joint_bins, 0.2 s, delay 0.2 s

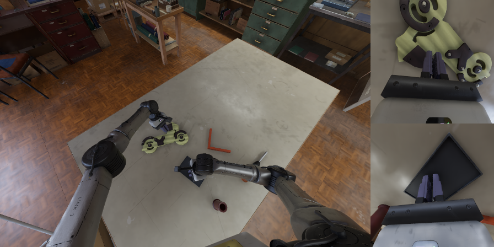R joints 16 32 -59 124 37 -89 159, 289 -77 20, -1 25 -97, 100 -3 -2, 8. L joints 65 2 -87 36 102 -83 -115, 571 11 39, -42 -29 -86, -58 81 1, 6. Torso joints 362. Base. Head -16 62. Camera 222 -17 732, 45 -13 -88, -27 -96 0

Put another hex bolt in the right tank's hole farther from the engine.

128 128 128 128 128 128 128 0 128 128 128 127 128 128 127 0 128 128 128 128 128 128
